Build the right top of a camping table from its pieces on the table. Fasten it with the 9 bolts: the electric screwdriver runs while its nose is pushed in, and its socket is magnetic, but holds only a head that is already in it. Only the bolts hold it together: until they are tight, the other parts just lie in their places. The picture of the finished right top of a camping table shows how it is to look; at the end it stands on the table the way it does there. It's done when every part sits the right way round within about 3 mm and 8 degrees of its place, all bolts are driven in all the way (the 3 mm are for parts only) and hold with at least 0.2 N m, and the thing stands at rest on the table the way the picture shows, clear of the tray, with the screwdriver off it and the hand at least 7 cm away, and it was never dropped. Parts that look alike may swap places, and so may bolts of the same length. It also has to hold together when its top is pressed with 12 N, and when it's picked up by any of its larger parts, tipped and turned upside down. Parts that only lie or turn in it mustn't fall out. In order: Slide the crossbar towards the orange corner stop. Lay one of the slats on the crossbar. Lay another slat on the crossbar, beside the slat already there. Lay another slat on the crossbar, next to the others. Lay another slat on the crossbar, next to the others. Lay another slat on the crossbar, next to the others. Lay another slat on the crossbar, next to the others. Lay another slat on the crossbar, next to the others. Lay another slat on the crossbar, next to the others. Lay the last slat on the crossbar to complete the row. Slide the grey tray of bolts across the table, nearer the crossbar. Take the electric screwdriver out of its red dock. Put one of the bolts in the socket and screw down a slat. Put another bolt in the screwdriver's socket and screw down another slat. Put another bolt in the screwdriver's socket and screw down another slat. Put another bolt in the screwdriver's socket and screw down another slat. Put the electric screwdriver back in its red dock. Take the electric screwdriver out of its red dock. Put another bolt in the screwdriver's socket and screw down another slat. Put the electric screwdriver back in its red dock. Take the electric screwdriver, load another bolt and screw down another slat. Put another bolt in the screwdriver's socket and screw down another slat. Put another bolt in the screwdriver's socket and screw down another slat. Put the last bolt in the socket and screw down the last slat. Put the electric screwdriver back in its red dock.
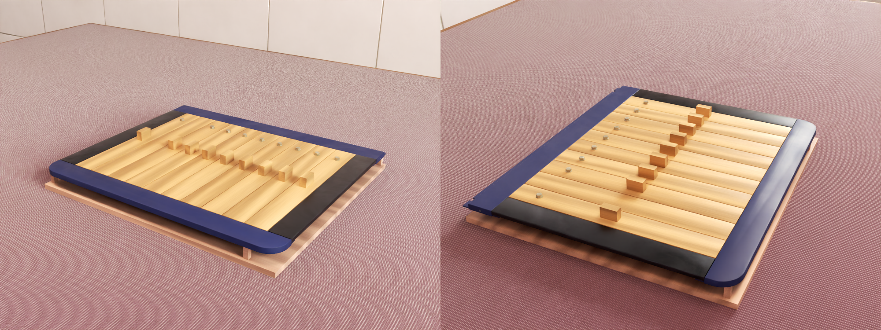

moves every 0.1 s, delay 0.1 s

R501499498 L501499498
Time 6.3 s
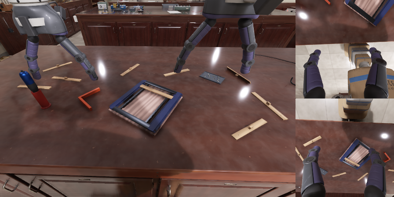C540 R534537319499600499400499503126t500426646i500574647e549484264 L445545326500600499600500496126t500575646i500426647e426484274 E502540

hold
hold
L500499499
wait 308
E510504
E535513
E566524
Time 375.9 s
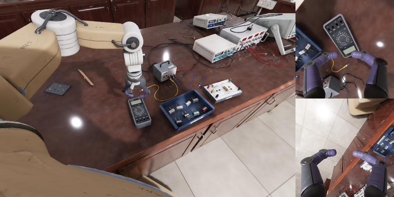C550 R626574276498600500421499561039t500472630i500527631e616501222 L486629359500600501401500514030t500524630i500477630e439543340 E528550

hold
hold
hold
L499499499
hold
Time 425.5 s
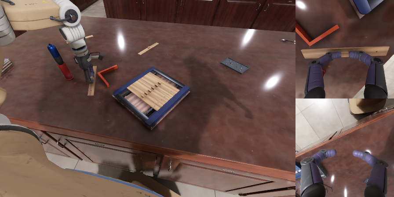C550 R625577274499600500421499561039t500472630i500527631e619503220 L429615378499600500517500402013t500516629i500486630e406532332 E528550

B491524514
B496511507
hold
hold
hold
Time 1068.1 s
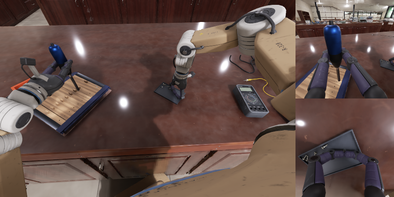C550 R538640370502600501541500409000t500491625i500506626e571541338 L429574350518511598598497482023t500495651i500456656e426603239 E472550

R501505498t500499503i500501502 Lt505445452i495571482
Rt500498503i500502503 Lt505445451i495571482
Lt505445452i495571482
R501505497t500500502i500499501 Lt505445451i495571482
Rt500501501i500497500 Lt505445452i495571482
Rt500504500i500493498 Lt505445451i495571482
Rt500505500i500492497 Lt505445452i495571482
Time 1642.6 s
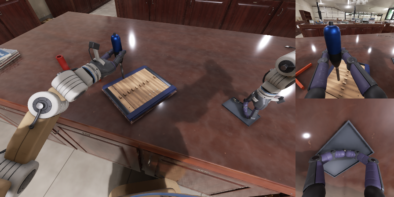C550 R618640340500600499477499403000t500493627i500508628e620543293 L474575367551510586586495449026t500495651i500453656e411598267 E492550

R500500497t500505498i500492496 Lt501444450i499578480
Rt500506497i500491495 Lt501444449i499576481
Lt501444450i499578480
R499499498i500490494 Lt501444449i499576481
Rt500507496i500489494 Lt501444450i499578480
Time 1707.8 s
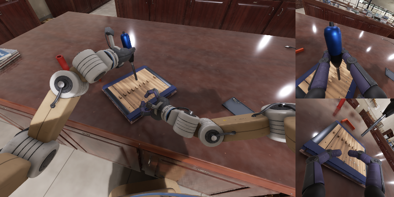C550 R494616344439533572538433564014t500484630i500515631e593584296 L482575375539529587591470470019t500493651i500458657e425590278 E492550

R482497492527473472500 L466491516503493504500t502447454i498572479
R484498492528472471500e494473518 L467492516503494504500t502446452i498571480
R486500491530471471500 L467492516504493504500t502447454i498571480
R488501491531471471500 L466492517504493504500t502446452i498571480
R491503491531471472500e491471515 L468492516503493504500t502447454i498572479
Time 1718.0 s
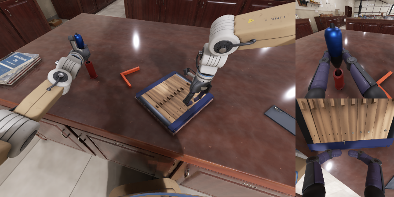C550 R549618341499600501583500555014t500484630i500515631e586522310 L420593410494517598600495507017t500493651i500460657e416578286 E492550

L499513497t502446453i498570479
L500506497t502446452i498570479
Lt502446453i498570479
Lt502446452i498570479
Lt502446454i498570479
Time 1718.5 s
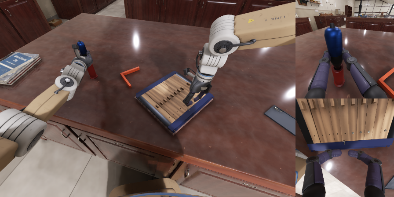C550 R549618341499600501583500555014t500484630i500515631e586522310 L420601410494517598600495507017t500493651i500460657e420578286 E492550

Lt502446452i498570479
Lt502446454i498570479
L500498497t502446452i498570479
L500499497t502446453i498570479
L500501497t502446452i498570479
L501501497t502446453i498570479
L501501497t502446452i498570479
L500501496t502446453i498570479
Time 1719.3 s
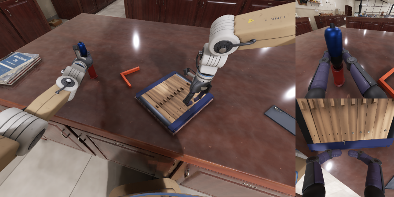C550 R549618341499600501583500555014t500484630i500515631e586522310 L420602410494517598600495507017t500493651i500460657e421577287 E492550

L499501496t502446452i498570479
L499500496t502446453i498570479
L500498497t502446452i498570479
L500499497t502446453i498570479
L501499497t502446452i498570479
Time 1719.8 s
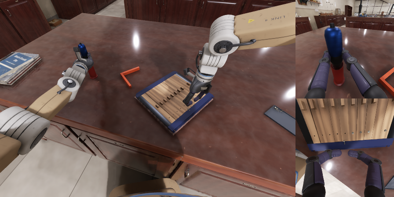C550 R549618341499600501583500555014t500484630i500515631e586522310 L420604410494517598600495507017t500493651i500460657e422577287 E492550

L501500496t502446453i498570479
L501499496t502446452i498570479
Lt502446454i498570479
L500497496t502446452i498570479
Lt502446454i498570479
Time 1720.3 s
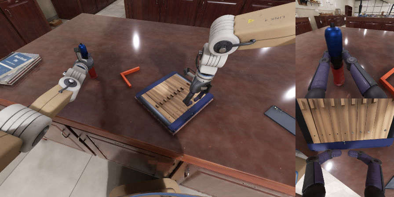C550 R549618342499600501583500555014t500484630i500515631e586522310 L420604411494517598600496507017t500493651i500460657e424576288 E492550

Lt502446452i498570479
Lt502446453i498570479
Lt502446452i498570479
Lt502446453i498570479
Lt502446452i498570479
Lt502446453i498570479
Lt502446452i498570479
Lt502446453i498570479
Lt502446452i498570479
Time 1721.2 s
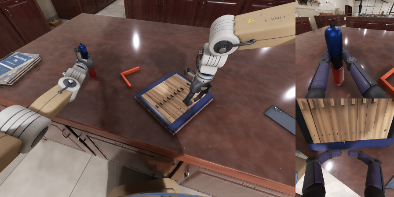C550 R549618341499600501583500555014t500484630i500515631e586522310 L420604410494517598600496507017t500494651i500460657e423576288 E492550

Lt502446454i498570479
Lt502446452i498570479
Lt502446454i498570479
Lt502446452i498570479
Lt502446453i498570479
Lt502446452i498570479
Lt502446453i498570479
Lt502446452i498570479
Lt502446453i498570479
Lt502446452i498570479
Lt502446453i498570479
Lt502446452i498570479
Lt502446453i498570479
Lt502446452i498570479
Lt502446454i498570479
Lt502446452i498570479
Lt502446454i498570479
Lt502446452i498570479
Lt502446453i498570479
Lt502446452i498570479
Lt502446453i498570479
Lt502446452i498570479
Lt502446453i498570479
Lt502446452i498570479
Lt502446453i498570479
Lt502446452i498570479
Lt502446453i498570479
Lt502446452i498570479
Lt502446454i498570479
Lt502446452i498570479
Lt502446454i498570479
Lt502446452i498570479
Lt502446453i498570479
Lt502446452i498570479
Lt502446453i498570479
Lt502446452i498570479
Lt502446453i498570479
Lt502446452i498570479
Lt502446453i498570479
Lt502446452i498570479
Lt502446453i498570479
Lt502446452i498570479
Lt502446454i498570479
Lt502446452i498570479
Lt502446454i498570479
Lt502446452i498570479
Lt502446453i498570479
Lt502446452i498570479
Lt502446453i498570479
Lt502446452i498570479
Lt502446453i498570479
R500501499 Lt502446452i498570479
R500504499500499500500 Lt502446453i498570479
R499510499500497500500 Lt502446452i498570479
R499516499500495500500 Lt502446453i498570479
R499519499501494500500 Lt502446452i498570479
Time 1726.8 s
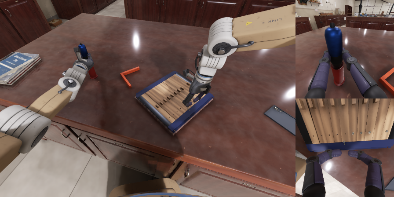C550 R549622342499600501582500558014t500484630i500515631e585525311 L420604410494517598600496507017t500493651i500460657e423576288 E492550

R499518498501494500500 Lt502446454i498570479
R499515499501495500500 Lt502446452i498570479
R499511499500497500500 Lt502446454i498570479
R500506499500498500500 Lt502446452i498570479
Lt502446453i498570479
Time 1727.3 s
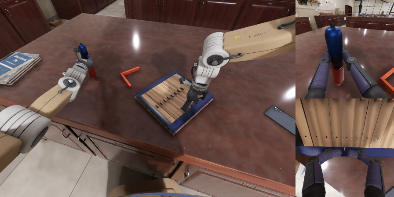C550 R548630342499600501577500564014t500484630i500515631e583529312 L420604410494517598600496507017t500493651i500460657e423576288 E492550

Lt502446452i498570479
Lt502446453i498570479
Lt502446452i498570479
Lt502446453i498570479
Lt502446452i498570479
Lt502446453i498570479
Lt502446452i498570479
Lt502446454i498570479
Lt502446452i498570479
Lt502446454i498570479
Lt502446452i498570479
Lt502446453i498570479
Lt502446452i498570479
Lt502446453i498570479
Lt502446452i498570479
Lt502446453i498570479
Lt502446452i498570479
Lt502446453i498570479
Lt502446452i498570479
Lt502446453i498570479
Lt502446452i498570479
Lt502446454i498570479
Lt502446452i498570479
Lt502446454i498570479
Lt502446452i498570479
Lt502446453i498570479
Lt502446452i498570479
Lt502446453i498570479
Lt502446452i498570479
Lt502446453i498570479
Lt502446452i498570479
Lt502446453i498570479
Lt502446452i498570479
Lt502446454i498570479
Lt502446452i498570479
Lt502446454i498570479
Lt502446452i498570479
Lt502446453i498570479
Lt502446452i498570479
R500499499 Lt502446453i498570479
R500500499 Lt502446452i498570479
R500502499501500499500 Lt502446453i498570479
R500503498 Lt502446452i498570479
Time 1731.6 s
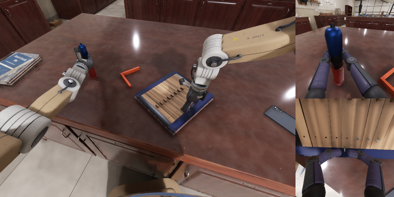C550 R548631342499600501576500565014t500484630i500515631e583530312 L420604410494517598600496507017t500493651i500460657e423576288 E492550

R500503498 Lt502446453i498570479
R500502499 Lt502446452i498570479
R500502499 Lt502446454i498570479
R500501499 Lt502446452i498570479
R500500499 Lt502446454i498570479
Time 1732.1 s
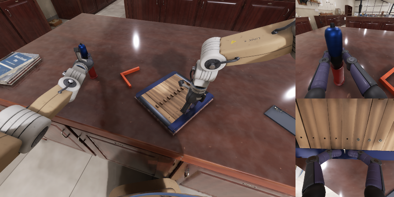C550 R548633342500600502576499565014t500484630i500515631e582531313 L420604410494517598600496507017t500493651i500460657e423576288 E492550

R500500499 Lt502446452i498570479
R500501499 Lt502446453i498570479
Lt502446452i498570479
R500500499 Lt502446453i498570479
R500499499 Lt502446452i498570479
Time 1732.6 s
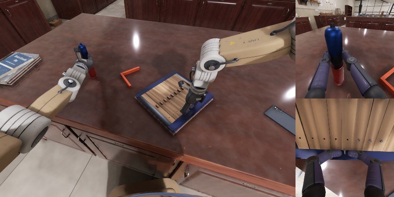C550 R548634342500600502576499565014t500485630i500515630e582531313 L420604410494517598600496507017t500493651i500460657e423576288 E492550

Lt502446453i498570479
Lt502446452i498570479
Lt502446453i498570479
Lt502446452i498570479
Lt502446453i498570479
Lt502446452i498570479
Lt502446453i498570479
Lt502446452i498570479
Lt502446454i498570479
Rt500499501 Lt502446452i498570479
Rt500501500i500499500 Lt502446454i498570479
Rt500503499i500496498 Lt502446452i498570479
Rt500505498i500493497 Lt502446453i498570479
R500500499i500494497 Lt502446452i498570479
Ri500497499 Lt502446453i498570479
Rt500503499i500497499 Lt502446452i498570479
R500499498 Lt502446453i498570479
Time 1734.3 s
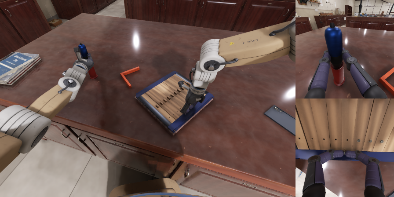C550 R548634342500600502576498565003t500489628i500509628e582532313 L420604410494517598600496507017t500493651i500460657e423576288 E492550

Rt500503500i500497500 Lt502447456i498567482
R500500499 Lt502449458i498565483
Rt500502500i500497500 Lt501450459i498562487
R500500499t500502500 Lt501453463i499557490
Rt500502500i500496499 Lt501457468i499551494
